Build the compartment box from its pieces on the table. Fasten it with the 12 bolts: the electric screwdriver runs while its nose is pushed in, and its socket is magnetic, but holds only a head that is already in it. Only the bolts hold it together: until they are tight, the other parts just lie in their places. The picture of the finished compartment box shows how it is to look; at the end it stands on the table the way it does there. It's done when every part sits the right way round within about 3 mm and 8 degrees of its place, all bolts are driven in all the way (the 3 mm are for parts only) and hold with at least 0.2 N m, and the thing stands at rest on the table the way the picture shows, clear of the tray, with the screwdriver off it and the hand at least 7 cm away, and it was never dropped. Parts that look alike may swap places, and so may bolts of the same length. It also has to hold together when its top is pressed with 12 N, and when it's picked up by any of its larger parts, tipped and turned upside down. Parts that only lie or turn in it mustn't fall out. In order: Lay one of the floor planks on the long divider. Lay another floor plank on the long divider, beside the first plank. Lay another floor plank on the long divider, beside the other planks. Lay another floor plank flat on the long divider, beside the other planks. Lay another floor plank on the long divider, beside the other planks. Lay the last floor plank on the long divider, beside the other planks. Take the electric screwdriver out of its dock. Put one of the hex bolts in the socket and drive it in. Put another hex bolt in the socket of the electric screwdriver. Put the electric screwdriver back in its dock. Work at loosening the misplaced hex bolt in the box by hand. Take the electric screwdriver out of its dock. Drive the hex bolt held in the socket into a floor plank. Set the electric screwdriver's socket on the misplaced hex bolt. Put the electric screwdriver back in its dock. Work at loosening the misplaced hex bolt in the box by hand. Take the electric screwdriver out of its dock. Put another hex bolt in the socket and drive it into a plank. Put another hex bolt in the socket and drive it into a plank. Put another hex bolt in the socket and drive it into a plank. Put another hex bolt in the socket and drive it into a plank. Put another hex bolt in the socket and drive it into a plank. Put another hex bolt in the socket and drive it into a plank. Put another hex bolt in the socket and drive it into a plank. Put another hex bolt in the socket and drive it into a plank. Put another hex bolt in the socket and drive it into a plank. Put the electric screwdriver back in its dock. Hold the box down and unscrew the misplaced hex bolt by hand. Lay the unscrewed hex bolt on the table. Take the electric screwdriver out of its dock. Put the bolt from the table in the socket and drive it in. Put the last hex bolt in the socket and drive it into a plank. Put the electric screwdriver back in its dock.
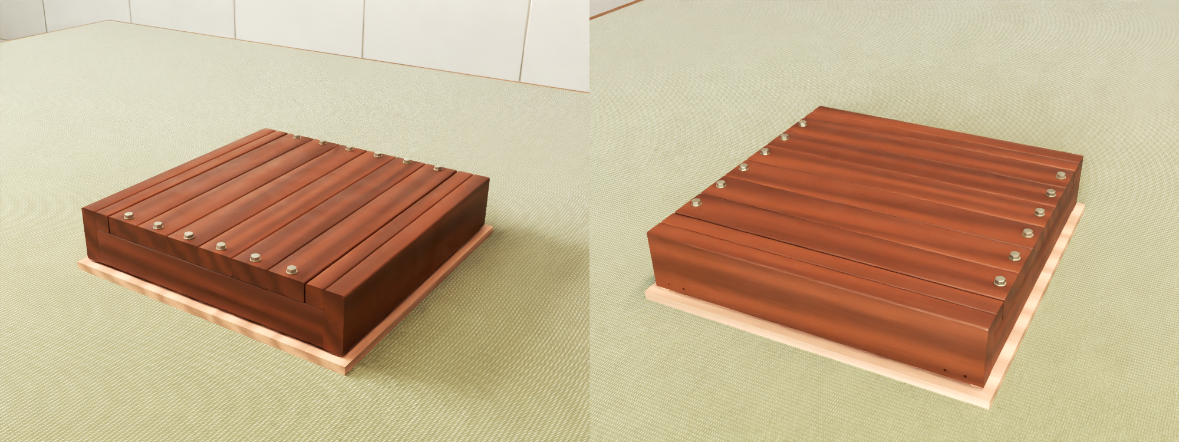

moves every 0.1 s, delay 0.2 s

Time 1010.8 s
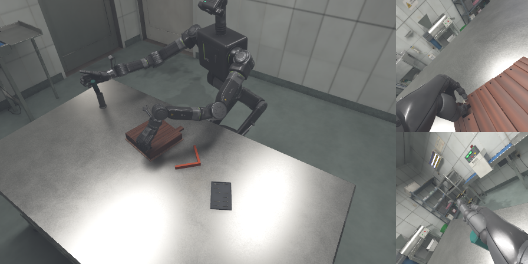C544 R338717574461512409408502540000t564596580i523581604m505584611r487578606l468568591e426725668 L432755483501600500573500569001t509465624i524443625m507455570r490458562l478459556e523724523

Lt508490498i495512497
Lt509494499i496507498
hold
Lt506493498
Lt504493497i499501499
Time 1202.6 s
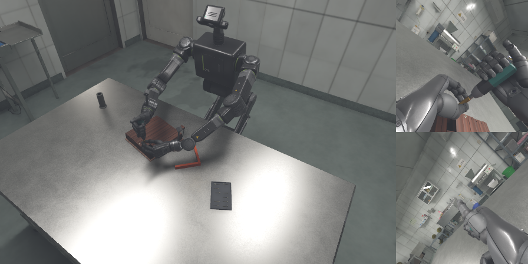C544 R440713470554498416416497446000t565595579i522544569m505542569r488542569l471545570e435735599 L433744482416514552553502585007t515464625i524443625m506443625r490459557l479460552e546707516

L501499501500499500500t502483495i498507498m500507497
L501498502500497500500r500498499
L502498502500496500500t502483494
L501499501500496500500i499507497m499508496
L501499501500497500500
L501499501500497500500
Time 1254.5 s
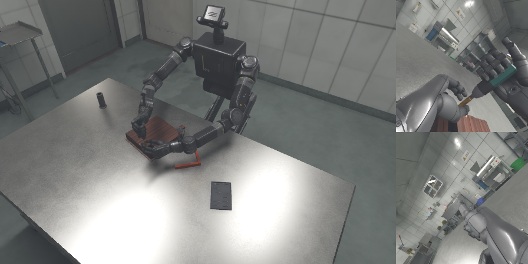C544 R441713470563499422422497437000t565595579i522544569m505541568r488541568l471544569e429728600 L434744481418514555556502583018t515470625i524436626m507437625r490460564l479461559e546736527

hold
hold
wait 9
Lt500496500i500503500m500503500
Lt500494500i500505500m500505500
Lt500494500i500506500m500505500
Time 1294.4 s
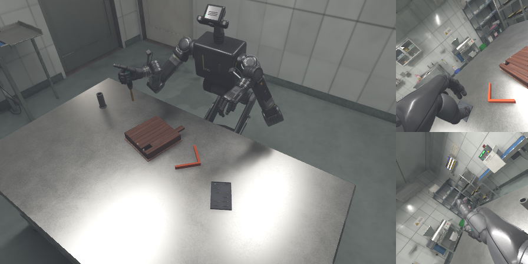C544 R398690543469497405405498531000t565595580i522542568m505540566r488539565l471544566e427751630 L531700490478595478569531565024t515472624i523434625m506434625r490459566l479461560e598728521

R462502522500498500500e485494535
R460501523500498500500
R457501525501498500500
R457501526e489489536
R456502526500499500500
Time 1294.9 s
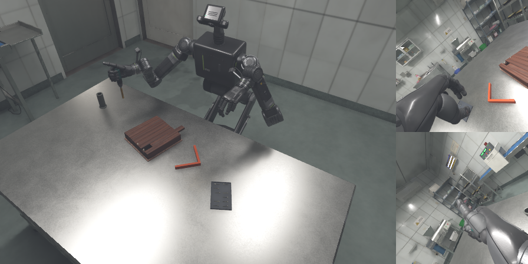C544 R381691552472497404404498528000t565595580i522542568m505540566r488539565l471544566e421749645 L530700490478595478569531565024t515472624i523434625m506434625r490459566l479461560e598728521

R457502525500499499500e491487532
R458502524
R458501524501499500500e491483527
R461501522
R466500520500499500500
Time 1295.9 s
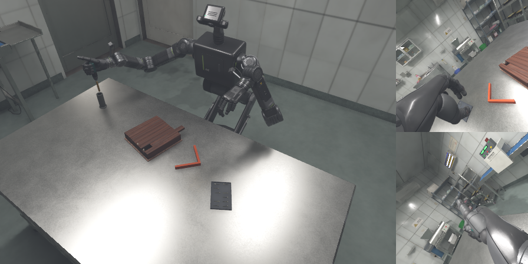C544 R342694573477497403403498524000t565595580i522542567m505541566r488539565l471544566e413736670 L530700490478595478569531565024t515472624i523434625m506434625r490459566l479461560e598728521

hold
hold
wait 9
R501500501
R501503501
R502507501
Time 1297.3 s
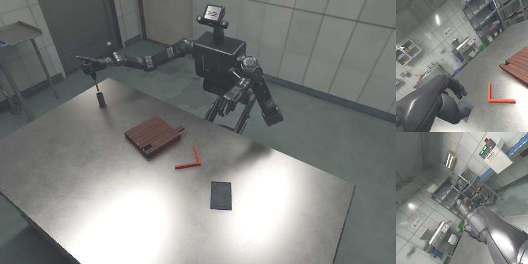C544 R340694573476497403403498524000t565595580i522542567m505541566r488539565l471544566e412735670 L530700490478595478569531565024t515472624i523434625m506434625r490459566l479461560e598728521

R502512501
R502516500
R501520500
R501522501
R501523502e509511503
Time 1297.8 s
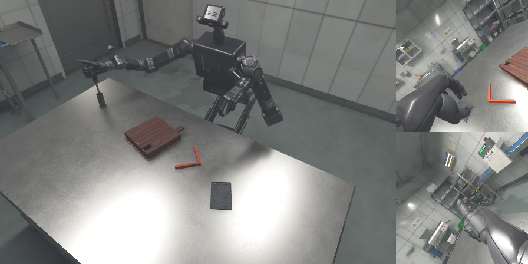C544 R340700573476497403403498524000t565595580i522542567m505541566r488539565l471544566e415738670 L530700490478595478569531565024t515472624i523434625m506434625r490459566l479461560e598728521

R501523502
R501523501
R501522500
R501521500
R501517501
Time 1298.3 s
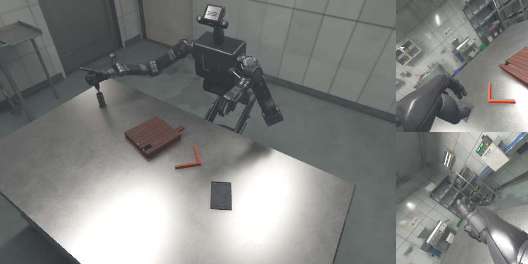C544 R340712574476497403403498524000t565595580i522542567m505541566r488539565l471544566e420745671 L530700490478595478569531565024t515472624i523434625m506434625r490459566l479461560e598728521

R501514501
R501509501
R502507500
R502505500
R501503500
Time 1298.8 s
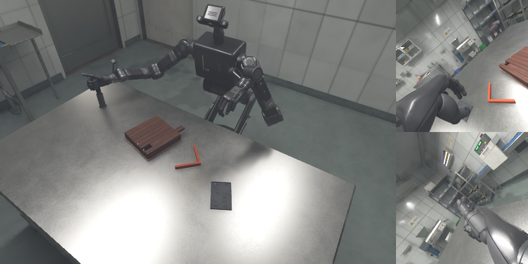C544 R340722574476497403403498524000t565595580i522542567m505541566r488539565l471544566e423750670 L530700490478595478569531565024t515472624i523434625m506434625r490459566l479461560e598728521

R501502501
hold
hold
hold
hold
hold
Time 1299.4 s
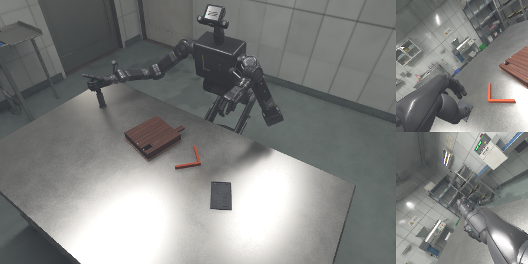C544 R341723574476497403403498524000t565595580i522542567m505541566r488539565l471544566e424751669 L530700490478595478569531565024t515472624i523434625m506434625r490459566l479461560e598728521

hold
R500501501499500500500l500500499
Ri500501504m500501504r500500504l500501503
Ri500511522m500512527r500512525l499507513
Ri501528533m500531540r499529534l498520522
Ri501535529m500541535r499536531
Rm500528514
Rm500514505r499513505l499508503
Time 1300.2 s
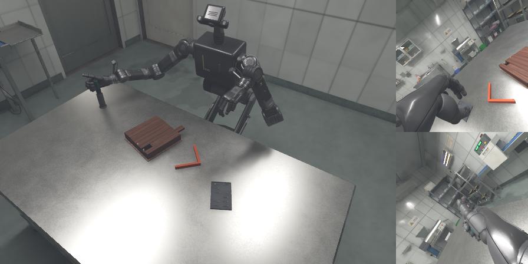C544 R340723574476497403403498524000t565595580i522553590m505552594r488551590l470551581e424751670 L530700490478595478569531565024t515472624i523434625m506434625r490459566l479461560e598728521

Ri500505501m500506502r499505501l499506502
hold
R501501500
hold
hold
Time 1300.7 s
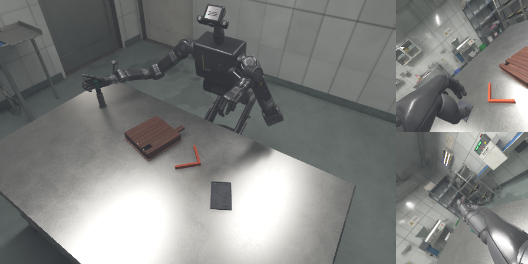C544 R340723574476497403403498524000t565595580i523580605m505584611r486578605l469569591e424751670 L530700490478595478569531565024t515472624i523434625m506434625r490459566l479461560e598728521

Rt498501500
hold
R501501500
R503500502
R505499503
R506496505e501498508
R506490505t499500500
R504482505
R503474503t501499500
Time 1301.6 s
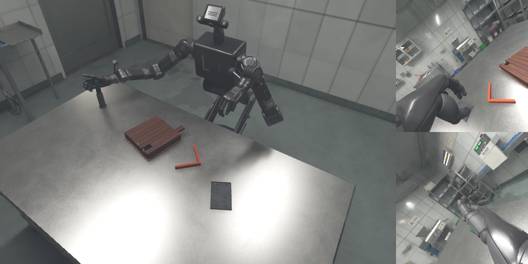C544 R342723575476497403403498524000t564596580i523581605m505584611r486578605l468569591e425750671 L530700490478595478569531565024t515472624i523434625m506434625r490459566l479461560e598728521

R502468502
R501466501
R501466501
R501465501
R501465501e486479503
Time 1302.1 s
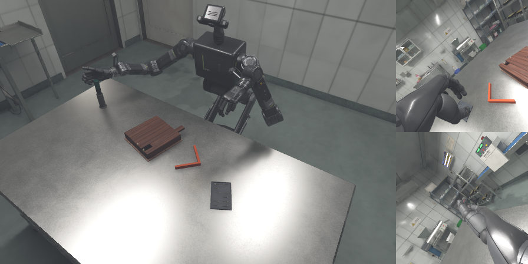C544 R343710576476497403403498524000t564595580i523581605m505584611r486578605l468569591e420745674 L530700490478595478569531565024t515472624i523434625m506434625r490459566l479461560e598728521

R501467501
R501474501
R501481501
R501490501
hold
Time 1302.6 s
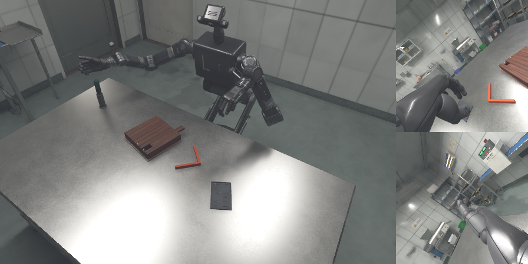C544 R343694577476497403403498524000t564595580i523581605m505584611r486578605l468569591e414735674 L530700490478595478569531565024t515472624i523434625m506434625r490459566l479461560e598728521

hold
hold
R502499500
hold
hold
hold
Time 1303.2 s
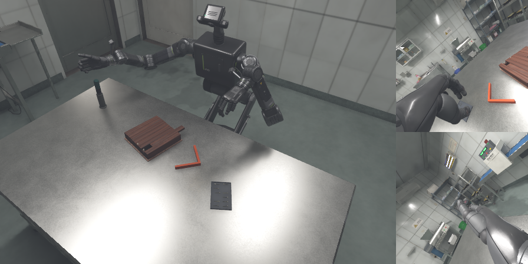C544 R343692576476497403403498524000t564595580i523581605m505584611r486578605l468569591e413734674 L530700490478595478569531565024t515472624i523434625m506434625r490459566l479461560e598728521

hold
hold
hold
hold
hold
R501498501
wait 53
R506498502
R517498504
R530499506
R540498508
R546498511500499500500e514512515
R550498513
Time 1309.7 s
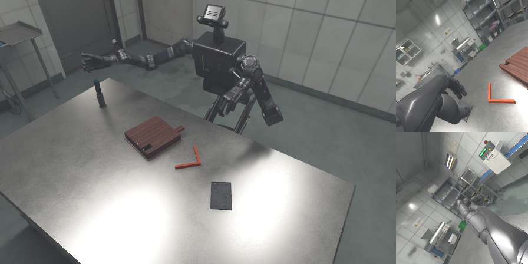C544 R349692578476497403403498524000t564595580i523581605m505584611r486578605l468569591e415737676 L530700490478595478569531565024t515472624i523434625m506434625r490459566l479461560e598728521

R551498514e517513515
R551498514
R549498513e515511510
R546498510
R539498508
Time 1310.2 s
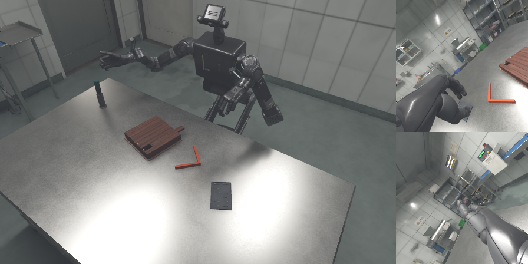C544 R371692584477497403403498523000t564595580i523581605m505584611r486578605l468569591e423744683 L530700490478595478569531565024t515472624i523434625m506434625r490459566l479461560e598728521

R528499505
R516500503
R507500501
hold
hold
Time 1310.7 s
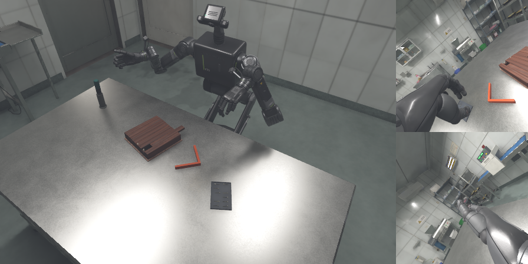C544 R391691589477497403403498523000t564595580i523581605m505584611r486578605l468569591e428748684 L531700490478595478569531565024t515472624i523434625m506434625r490459566l479461560e598728521

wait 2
B500500496
B500499486
B500499474
B501498461
B501498450
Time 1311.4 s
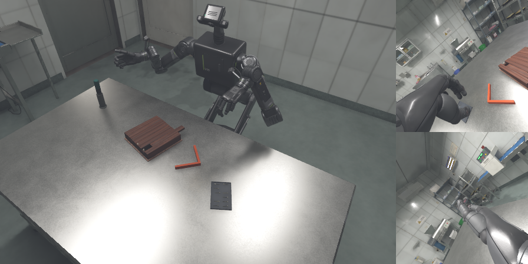C544 R390691591475497403403498525000t564595580i523581605m505584611r486578605l468569591e429748686 L528700490478595479570531564024t515472624i523434625m506434625r490459566l479461560e596728520

B501497441
B501497434
B501496427
B500496424
B500496421
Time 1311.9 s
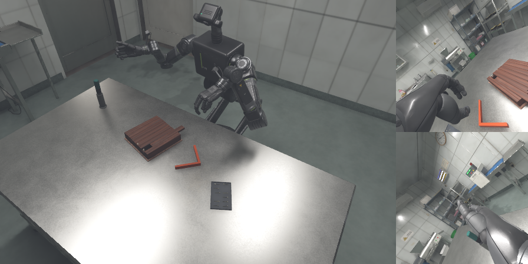C544 R383691620457497410410498543000t564595580i523581605m505584611r486578605l468569591e440748706 L499700495474595483581531549024t515472624i523434625m506434625r490459566l479461560e572728511

B501496422
B501496426
B501497430
B501497437
B501497445
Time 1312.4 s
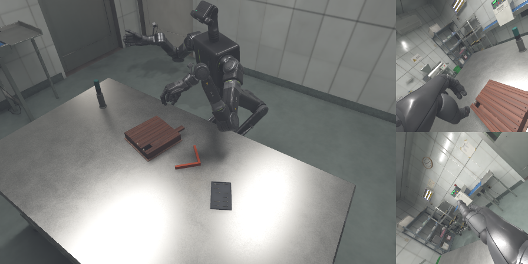C544 R383691660436497423423498564000t564595580i523581605m505584611r486578605l468569591e462748731 L463700509471595490591531527024t515472624i523434625m506434625r490459566l479461560e534728506

B500498457
B500499467
B500499481
hold
hold
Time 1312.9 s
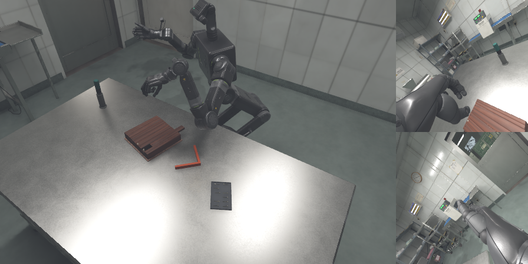C544 R391692693421497439439498579000t564595580i523581605m505584611r486578605l468569591e480748744 L437700529469595497595531507024t515472624i523434625m506434625r490459566l479461560e509728509

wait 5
R501499500
hold
hold
hold
hold
Lt500505501i500493502m500504497
Lt500518502i498480503m499517484
Lt500530501i496472501m499522467
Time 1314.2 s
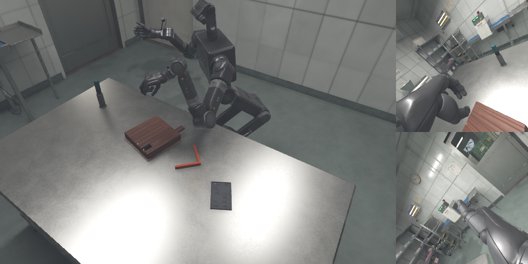C544 R392692695420497440440498580000t564595580i523581605m505584611r486578605l468569591e482748744 L436700530469595497595531506024t515472624i523434625m506434625r490459566l479461560e507728510

Lt500532498i493470497m500515462
Lt500522496m501503471
Li496490497m501501486
Lm500501494
Lm500501496
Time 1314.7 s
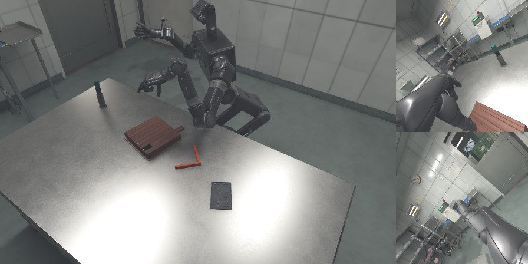C544 R392692695420497440440498580000t564595580i523581605m505584611r486578605l468569591e482748744 L436700530469595497595531506062t515505625i518400626m506456586r490459566l479461560e507728510

hold
hold
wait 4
L500503495500498499500t500489502i500505502e505499497
L498509487501494497500t500483502i500511502e514496493
L496516478502490496500t500485501i500511501e518496492
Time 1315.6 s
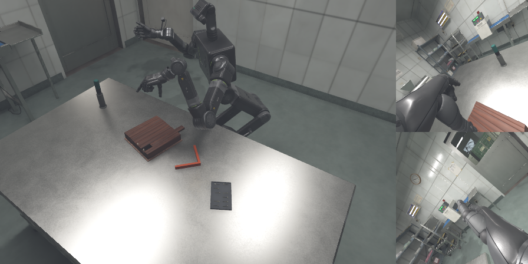C544 R392692695420497440440498580000t564595580i523581605m505584611r486578605l468569591e482748744 L436700530469595497595531506072t515512623i515394624m506457575r490459566l479461560e507728510

L495519471502488495500t500489500i500512500
L494522467503486494500t500490500i500511500
L493523464503484493500t500487500i500512500
L493525464503483493500t500488500i500512500
L494525463503483493500t500490500i500511500
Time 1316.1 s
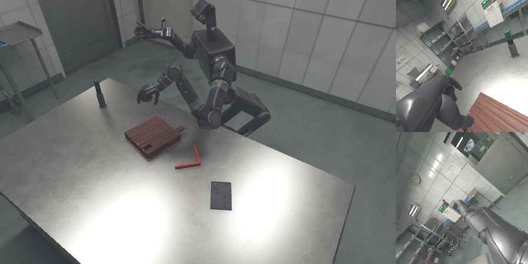C544 R392692695420497440440498580000t564595580i523581605m505584611r486578605l468569591e482748744 L434708518477597496595523523042t515491625i515412626m506457575r490459566l479461560e514727507

L495524464502484493500t500491500i500512500
L495523463502484493500t500499500i500505500
L495523465502484493500t500496499i500506499m500500499r500500499l500500499
L495524469502486494500t501491498i501510498m500500497r500500497l501500497
L496524474502489495500t501490498i501510498m500500497
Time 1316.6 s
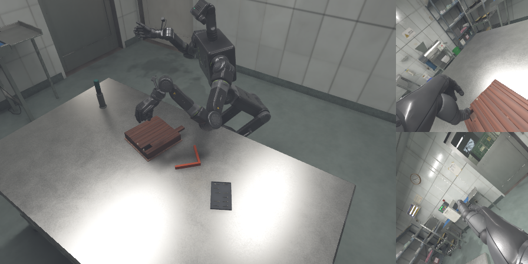C544 R392691695420497440440498580000t564595580i523581605m505584611r486578605l468569591e482748744 L431722498492600497586509551019t515476625i516429626m506457574r490459566l479461560e515728507

L497523481501492497500t500492498i500508498m500500497r500500497l501499497
L498522488500494498500t500495499i500505499m500500497r500500497l500500497
L499522494m500500497r500500497l500500498
L500521498500499500500t500498500i500502500m500500497r500500497l500500498
L501521499t499508502i498492502m500500506r500500505l500500504
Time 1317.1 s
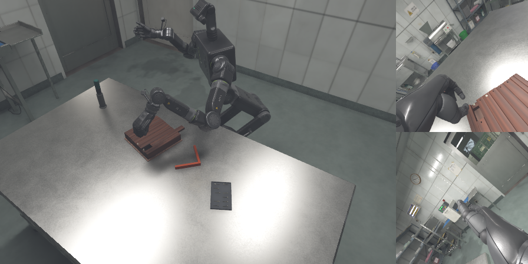C544 R392692694420497440440498580000t564595580i523581605m505584611r486578605l468569591e482748744 L430734486500600500575500566002t516466622i516441623m506457570r490459562l479461555e514729508

L501518500
L501516500i499494502
L501512500m500499501l500500502
L500508501
L500503501
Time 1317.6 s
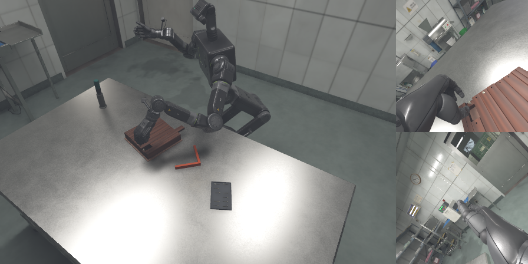C544 R392691694420497440440498580000t564595580i523581605m505584611r486578605l468569591e482748744 L430745485500600500575500567012t515472624i515434625m506457574r490459565l479461558e517734510

L500501501
hold
hold
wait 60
L501499500500502500500t500495500i500506500
L500500499500506500500
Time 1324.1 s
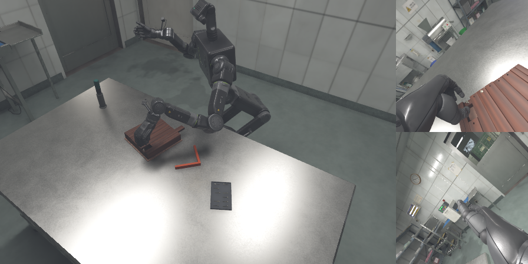C544 R392691695420497440440498580000t564595580i523581605m505584611r486578605l468569591e482748744 L430747485500600500575500567013t515473624i515434626m506456574r490459566l479461559e518735510

L500501498500511500500t500495500i501507500
L500501498500515500500t500496500i501507500
L500501497500517500500t500496500i501507500
L499501497500517500500t500496500i501507499
L499501497500518501500t500496500i501505499
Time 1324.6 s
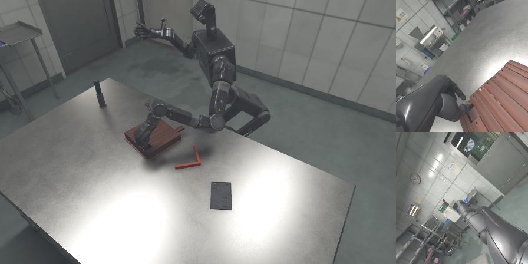C544 R392691694420497440440498580000t564595580i523581605m505584611r486578605l468569591e482748744 L429748485500600500585500553002t515467624i516443626m506456574r490459566l479461559e519734509

L500501498500518501500t500496500
L500502498500517500500t500496500
L499502498500516500500t500495500i500501500
L499502498500514500500t500497500i500501500
L500503498500510500500t501494498i501506498m500500499
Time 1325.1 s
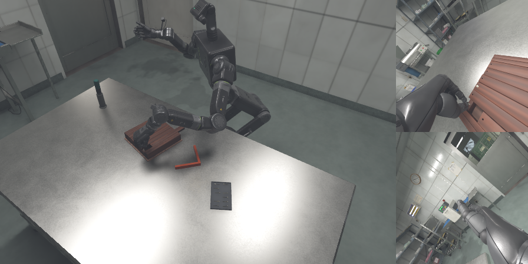C544 R392691694420497440440498580000t564595580i523581605m505584611r486578605l468569591e482748744 L429749483500600500596500527000t515462625i517448625m506456574r490459566l479461559e521732508

L501504499500505500500t501489496i502512496m500500497r500500497l500500498
L501504500500502500500t501486495i502515495l500500497
Lm500500497r500500497l501500497
L501501501m500500497r500500497l501499497
Lm500500497r500500497
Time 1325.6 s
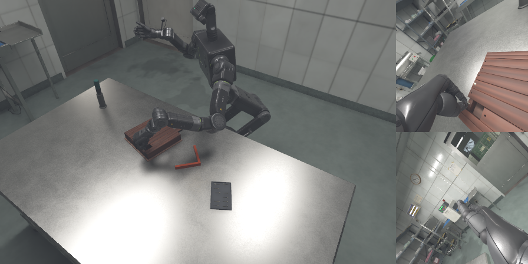C544 R392691694420497440440498580000t564595580i523581605m505584611r486578605l468569591e482748744 L428752482500600500599500512000t514459624i517450625m506456571r490459563l479461557e521732508

Lm500500497r500500497l500500498
Lm500500497r500500497l500500498
Lm500500497l500500498
Lm500500497r500499498l500499498
Lm500500497
